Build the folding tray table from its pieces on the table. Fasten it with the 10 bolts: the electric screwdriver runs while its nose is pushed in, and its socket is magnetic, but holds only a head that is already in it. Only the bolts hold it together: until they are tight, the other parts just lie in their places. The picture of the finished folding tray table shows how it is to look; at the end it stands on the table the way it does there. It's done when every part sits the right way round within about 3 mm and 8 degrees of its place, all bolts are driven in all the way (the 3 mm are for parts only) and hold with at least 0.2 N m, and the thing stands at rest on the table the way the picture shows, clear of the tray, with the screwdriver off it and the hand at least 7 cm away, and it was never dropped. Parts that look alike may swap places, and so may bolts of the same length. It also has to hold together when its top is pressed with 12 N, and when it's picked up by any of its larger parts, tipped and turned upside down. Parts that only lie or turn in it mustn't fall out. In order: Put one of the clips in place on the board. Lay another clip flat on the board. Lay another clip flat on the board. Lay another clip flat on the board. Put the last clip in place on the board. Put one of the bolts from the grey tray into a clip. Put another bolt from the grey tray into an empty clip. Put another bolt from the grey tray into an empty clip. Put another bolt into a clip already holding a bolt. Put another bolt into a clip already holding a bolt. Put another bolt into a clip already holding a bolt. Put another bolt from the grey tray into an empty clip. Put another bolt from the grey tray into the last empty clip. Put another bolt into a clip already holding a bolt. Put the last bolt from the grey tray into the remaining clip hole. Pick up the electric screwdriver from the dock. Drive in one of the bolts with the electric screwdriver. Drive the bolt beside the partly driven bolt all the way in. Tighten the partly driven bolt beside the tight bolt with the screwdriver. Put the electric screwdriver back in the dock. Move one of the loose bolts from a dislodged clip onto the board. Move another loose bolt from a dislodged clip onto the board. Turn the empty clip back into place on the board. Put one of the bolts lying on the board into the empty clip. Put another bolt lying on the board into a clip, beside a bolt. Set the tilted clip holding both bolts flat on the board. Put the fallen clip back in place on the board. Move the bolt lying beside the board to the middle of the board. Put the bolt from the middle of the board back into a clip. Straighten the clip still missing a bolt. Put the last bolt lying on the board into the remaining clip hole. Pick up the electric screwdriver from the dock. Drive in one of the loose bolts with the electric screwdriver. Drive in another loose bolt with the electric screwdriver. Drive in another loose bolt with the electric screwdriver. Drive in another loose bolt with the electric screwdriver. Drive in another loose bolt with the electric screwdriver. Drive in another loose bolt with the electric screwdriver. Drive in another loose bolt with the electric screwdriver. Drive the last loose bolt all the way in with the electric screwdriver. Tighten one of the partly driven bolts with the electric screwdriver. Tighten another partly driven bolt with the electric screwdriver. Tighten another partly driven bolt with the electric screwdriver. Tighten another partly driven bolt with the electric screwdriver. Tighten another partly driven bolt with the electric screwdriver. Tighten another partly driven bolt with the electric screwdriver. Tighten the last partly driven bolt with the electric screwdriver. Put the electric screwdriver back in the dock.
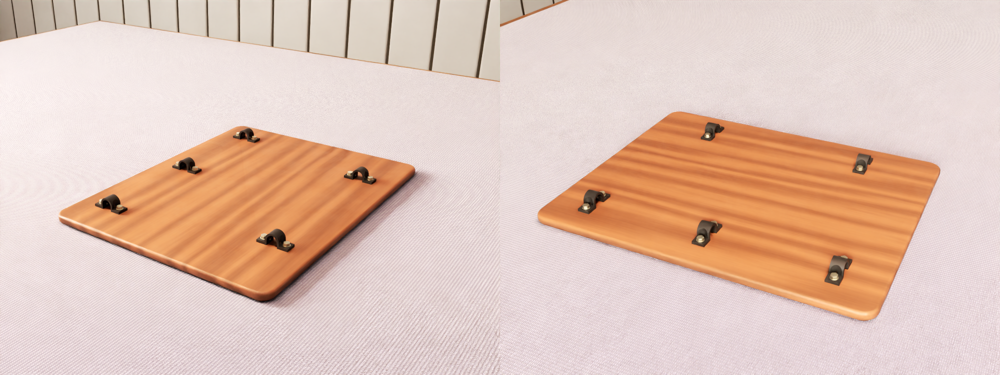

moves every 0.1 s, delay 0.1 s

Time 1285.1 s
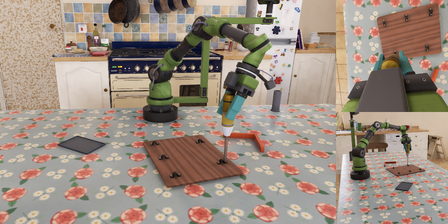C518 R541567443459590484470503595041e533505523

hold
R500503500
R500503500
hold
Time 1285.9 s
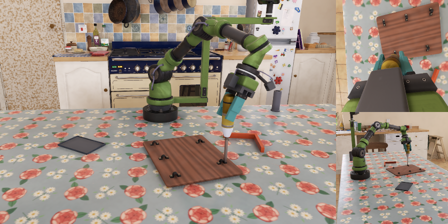C518 R541568443459590484470503595041e533505523

hold
hold
hold
R500504500
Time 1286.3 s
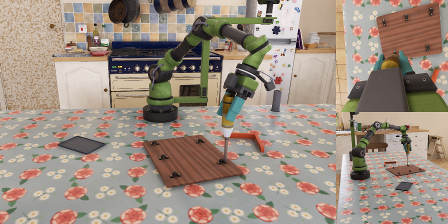C518 R541568443459590484470503595041e533505523

hold
hold
R500503500
hold
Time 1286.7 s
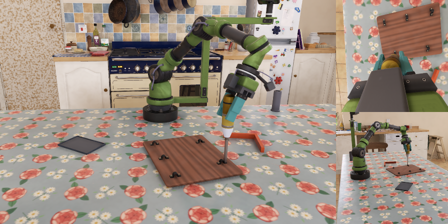C518 R541568443459590484469503595041e533505523

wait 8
R500502500
R500500500
R500499500
R500499500
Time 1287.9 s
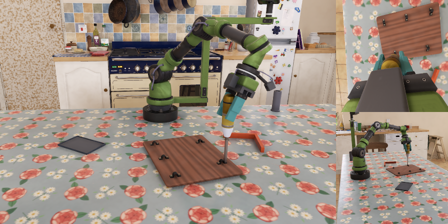C518 R541568443459590484470503595041e533505523

hold
hold
hold
hold
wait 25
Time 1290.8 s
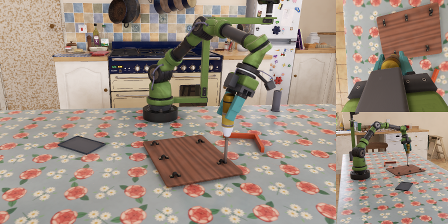C518 R541568443459590484470503595041e533505523

hold
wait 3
R500500500
R499499502498500500500
R498499504496500499500
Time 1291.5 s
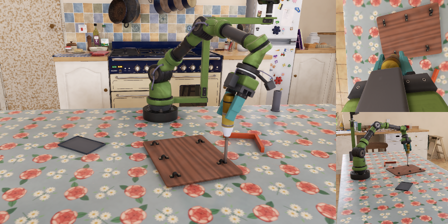C518 R541568443459590484470503595041e533504523

R497499507494500498500
R496500510492500498500
R496500512491500498500
R496500512491501497500
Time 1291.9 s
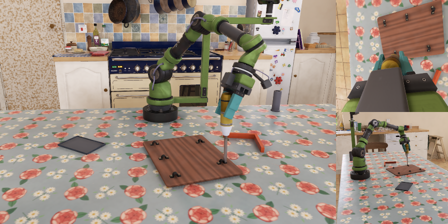C518 R540568446462589476469512594041e531499529

R496501512492501497500
R496501512492500497500
R496502512492500497500
R496502512492500497500
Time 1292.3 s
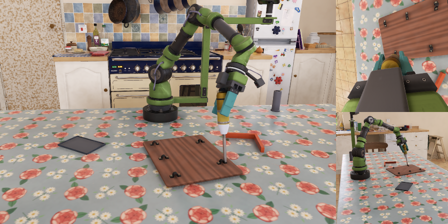C518 R538568452466586463470528591041e527491541

R496502511493500497500
R497502511493501497500
R497502510494501498500
R498501508495500498500
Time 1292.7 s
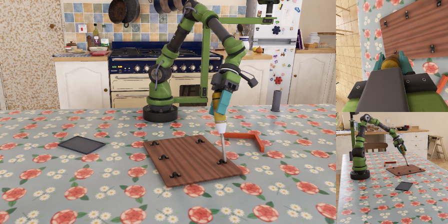C518 R537570457469582452472540587041e524487547

R498500505497500499500
R499498502
R500496500
R500494500
